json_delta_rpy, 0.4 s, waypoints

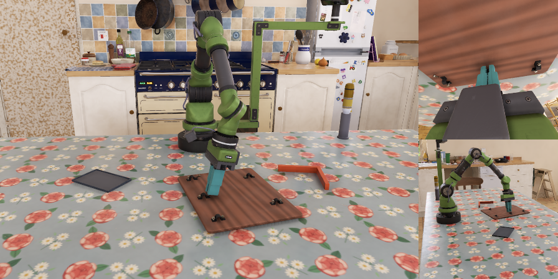R 446 4 32, 5 -22 -97, 98 22 1, 6. Camera 1259 -83 433, -95 9 -31, 9 100 1

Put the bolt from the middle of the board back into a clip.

{"arm": {"position": {"x": -0.2, "y": -2.0, "z": -4.0}, "rotation": {"roll": 0.0, "pitch": -0.1, "yaw": 0.0}, "grip": 0.00}}
